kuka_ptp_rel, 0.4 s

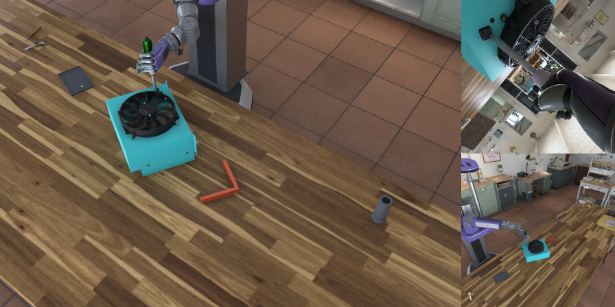R joints -43 82 66 -84 -54 1, 659 289 268, 65 -76 -10, 75 65 -12, 0, tips 35 64 102, 19 32 74, 5 29 74, -9 26 68, -20 28 64. Torso joints 650. Base. Camera 1497 1298 1344, -52 -37 -77, -59 81 0

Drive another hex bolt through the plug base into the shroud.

; hold
